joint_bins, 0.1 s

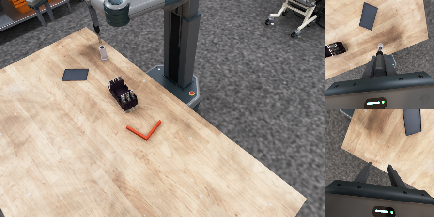R joints 87 62 -91 95 -91 87 -79, 604 -445 207, -1 1 -100, 93 37 0, 60. L joints 91 -4 -86 101 92 -94 -91, 445 -155 270, -1 2 -100, -26 -96 -1, 29. Torso joints 747. Base. Camera 1005 968 1083, -41 -42 -81, -72 70 0

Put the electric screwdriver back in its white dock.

128 128 128 128 128 128 128 120 127 128 127 128 127 129 128 0 128 128 128 128
